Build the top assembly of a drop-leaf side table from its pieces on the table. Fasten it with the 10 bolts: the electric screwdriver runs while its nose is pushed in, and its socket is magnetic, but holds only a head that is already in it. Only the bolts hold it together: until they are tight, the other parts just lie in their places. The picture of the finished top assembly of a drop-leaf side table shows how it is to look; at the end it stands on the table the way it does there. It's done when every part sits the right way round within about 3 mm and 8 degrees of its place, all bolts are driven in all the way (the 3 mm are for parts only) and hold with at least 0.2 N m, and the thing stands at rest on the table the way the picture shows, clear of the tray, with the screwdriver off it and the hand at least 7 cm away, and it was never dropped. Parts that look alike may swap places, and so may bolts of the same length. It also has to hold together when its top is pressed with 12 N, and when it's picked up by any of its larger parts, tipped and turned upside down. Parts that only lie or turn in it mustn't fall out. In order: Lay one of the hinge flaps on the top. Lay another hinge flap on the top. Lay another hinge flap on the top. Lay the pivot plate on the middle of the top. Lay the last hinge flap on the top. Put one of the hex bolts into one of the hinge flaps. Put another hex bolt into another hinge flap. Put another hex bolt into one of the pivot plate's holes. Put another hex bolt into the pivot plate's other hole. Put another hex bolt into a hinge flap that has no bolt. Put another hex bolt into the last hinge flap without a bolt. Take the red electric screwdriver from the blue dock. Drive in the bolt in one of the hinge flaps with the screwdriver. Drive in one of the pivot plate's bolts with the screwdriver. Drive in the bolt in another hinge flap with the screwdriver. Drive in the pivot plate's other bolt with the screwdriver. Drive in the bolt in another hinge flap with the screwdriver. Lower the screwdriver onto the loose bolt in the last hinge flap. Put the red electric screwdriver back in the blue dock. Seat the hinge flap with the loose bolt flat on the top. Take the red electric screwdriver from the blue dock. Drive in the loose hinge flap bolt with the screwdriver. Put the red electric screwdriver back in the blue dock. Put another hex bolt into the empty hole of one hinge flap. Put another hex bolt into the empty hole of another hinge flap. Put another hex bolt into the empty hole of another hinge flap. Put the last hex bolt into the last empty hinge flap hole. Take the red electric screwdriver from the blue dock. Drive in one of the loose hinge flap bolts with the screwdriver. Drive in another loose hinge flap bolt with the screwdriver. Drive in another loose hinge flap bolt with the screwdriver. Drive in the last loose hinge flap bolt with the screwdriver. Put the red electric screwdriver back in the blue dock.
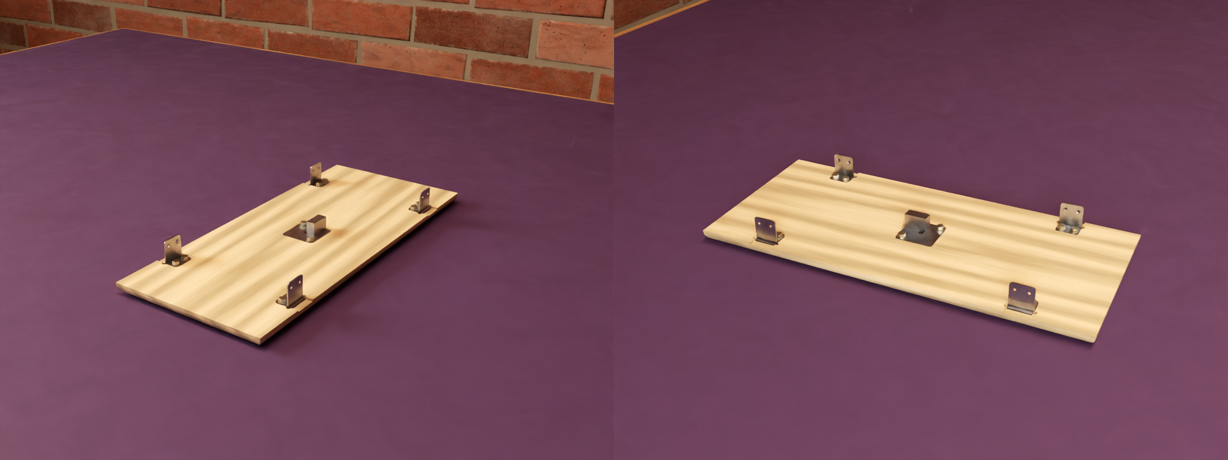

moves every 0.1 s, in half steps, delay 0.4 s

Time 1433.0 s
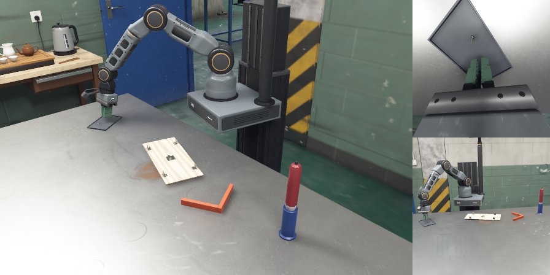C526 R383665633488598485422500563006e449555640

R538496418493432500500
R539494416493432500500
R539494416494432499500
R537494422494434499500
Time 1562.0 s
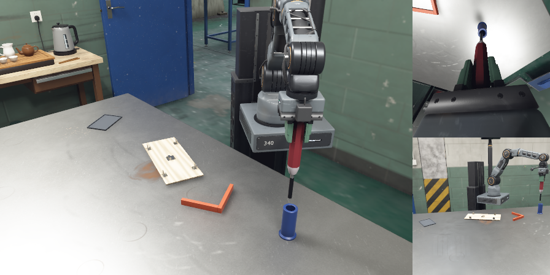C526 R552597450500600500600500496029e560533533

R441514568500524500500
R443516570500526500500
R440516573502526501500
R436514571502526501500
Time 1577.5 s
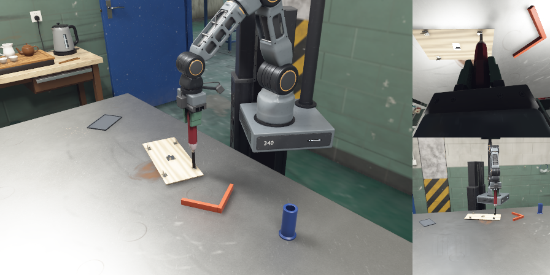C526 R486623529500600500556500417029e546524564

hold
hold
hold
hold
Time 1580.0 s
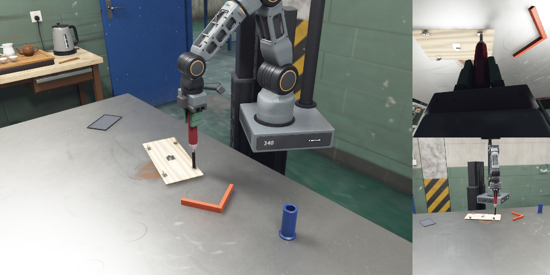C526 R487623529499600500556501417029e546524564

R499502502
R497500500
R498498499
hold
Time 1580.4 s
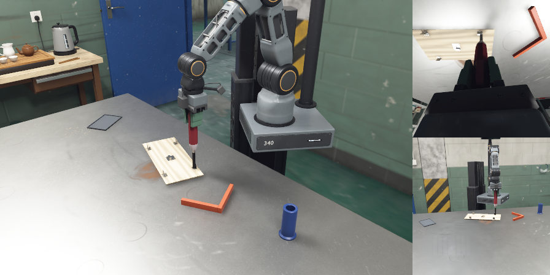C526 R487624529499600500556500417029e546524564

R500498500
hold
hold
hold
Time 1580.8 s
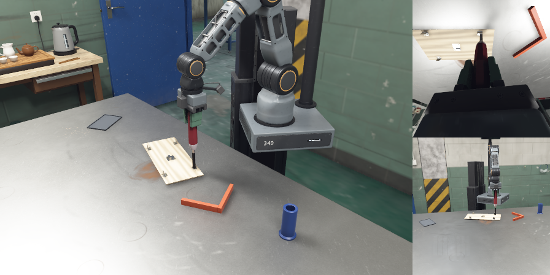C526 R487623529499600500556500417029e546524564

hold
hold
hold
hold
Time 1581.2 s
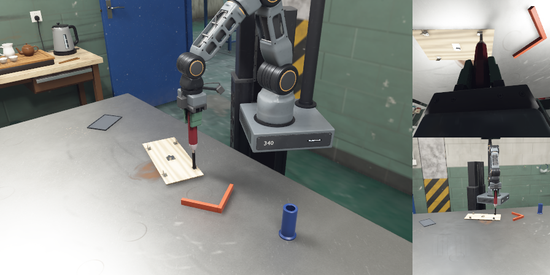C526 R487623529500600500556500417029e546524564

hold
hold
hold
hold
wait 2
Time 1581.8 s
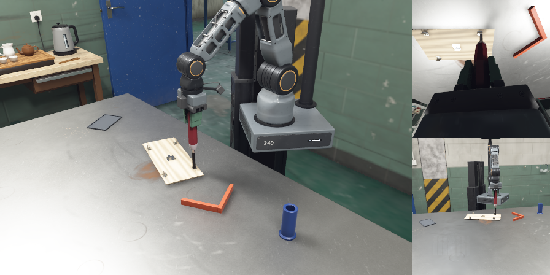C526 R487623529500600500556500417029e546524564

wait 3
R500500500
R500502500
R500504500
R500506500
R502508501
R502512501
R500514500
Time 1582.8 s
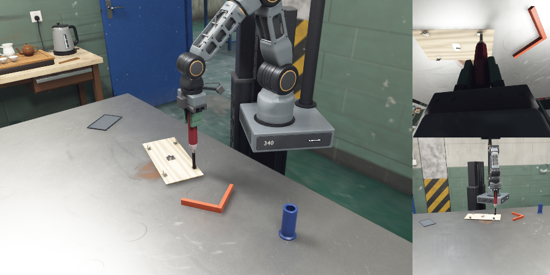C526 R487624529500600500556500417029e545524564

R500516500
R502518501
R502520501
R502522501
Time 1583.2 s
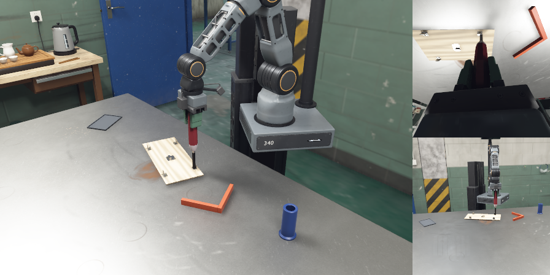C526 R487624529499600500556500417029e545524564

hold
R502522501
hold
hold
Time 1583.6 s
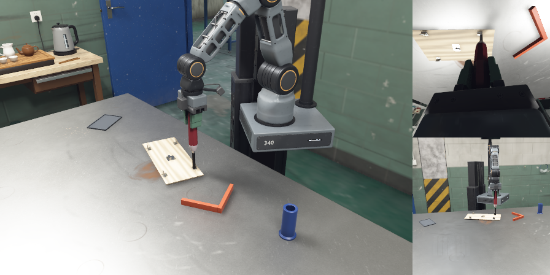C526 R487625529499600500556500417029e545524564

hold
hold
hold
R500520500
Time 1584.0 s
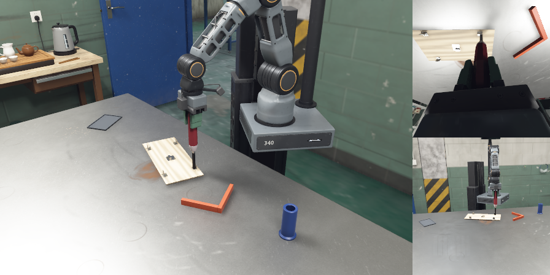C526 R487625529499600500556500417029e545524564

hold
R500520500
hold
R500520500
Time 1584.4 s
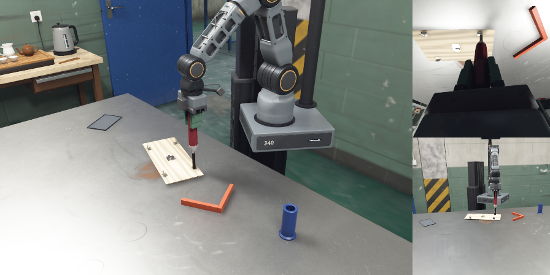C526 R487625529499600500556500417029e545524564

hold
hold
R502520501
hold
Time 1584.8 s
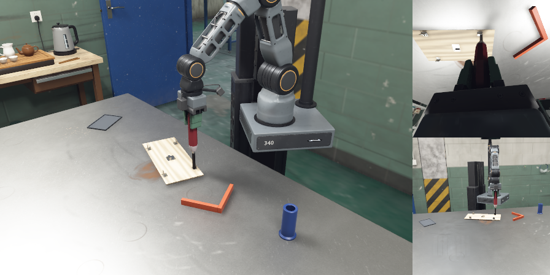C526 R487625529500600500556500417029e544524564

hold
hold
R503520500
hold
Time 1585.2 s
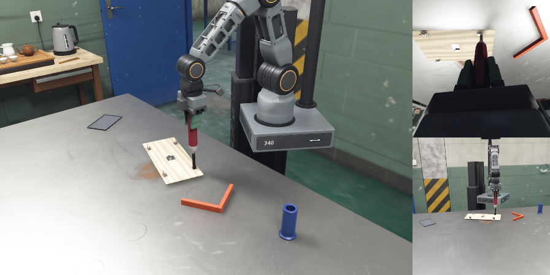C526 R487625529500600500556500417029e544524564

hold
R500520500
hold
hold
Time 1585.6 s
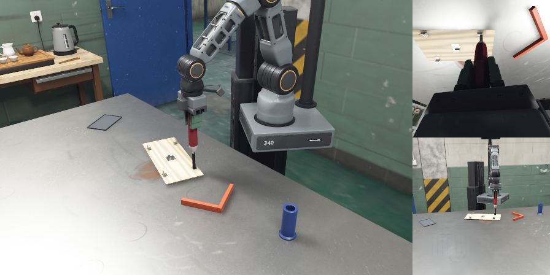C526 R487625529499600500557500418029e544524564

hold
hold
hold
hold
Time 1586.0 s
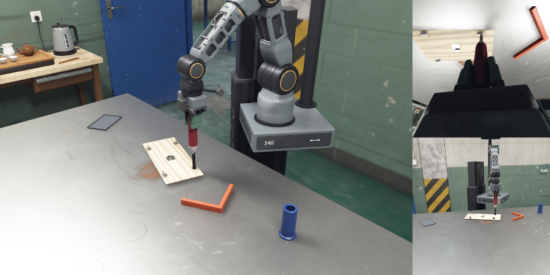C526 R487625529499600500556500417029e544524564

hold
hold
hold
hold
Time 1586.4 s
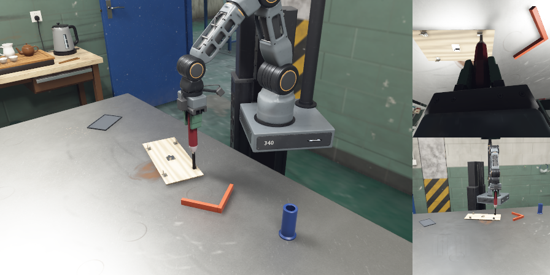C526 R487625529499600500556500417029e544524564

hold
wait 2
R502518501
R502514501
R502508501
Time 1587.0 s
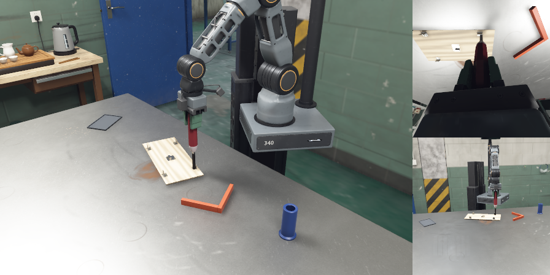C526 R487625529499600500556500417029e544524564

R503504500
R503500500
R502498501
R499498502
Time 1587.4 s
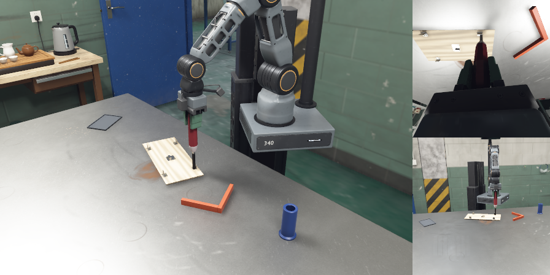C526 R487625529499600500556500417029e545524564

R494500500501500496500
R489500501499500492500
R480500501500500487500
R475500502499502483500
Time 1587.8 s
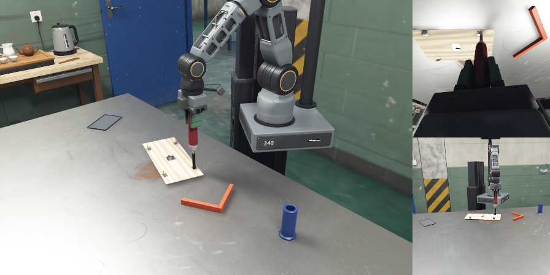C526 R487624529499600500556500417029e545524564

R466500503500502479500
R462502501500500476500
R459506502498500475500
R458510503497500476500
